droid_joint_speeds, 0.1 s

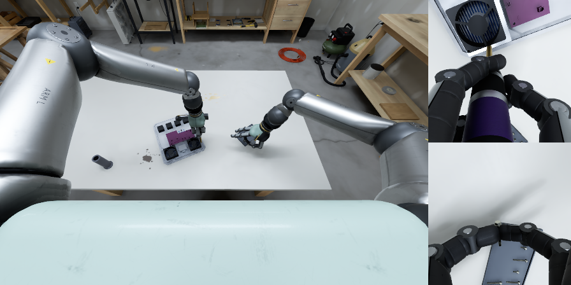R joints 61 48 -79 99 -69 -7 78, 488 -181 92, -2 30 -95, 56 79 25, 0, tips 0 -8 129, 23 92 138, 0 5 131, -23 89 139. L joints 99 14 -127 89 -52 5 -14, 556 74 123, 7 -3 -100, 100 0 7, 24, tips 0 10 144, 23 -3 147, 0 -31 146, -23 9 139. Torso joints 798. Base. Head 0 60. Camera 122 -1 748, 50 0 -87, 0 -100 0

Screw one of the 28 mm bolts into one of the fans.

[-0.22, 0.09, 0.22, 0.10, 0.03, -0.01, 1.27, 1.00, 0.000, 0.000, 0.000, 0.000, 0.000, 0.000, 0.000, 0.000, 0.000, 0.000, 0.000, 0.000, 0.00, 0.00, 0.00, 0.00, 0.00, 0.00, 0.00, 0.93, 0.000, 0.000, 0.000, 0.000, 0.000, 0.000, 0.000, 0.000, 0.000, 0.000, 0.000, 0.000, 0.001, 0.000, 0.000, 0.00, 0.00, 0.00]
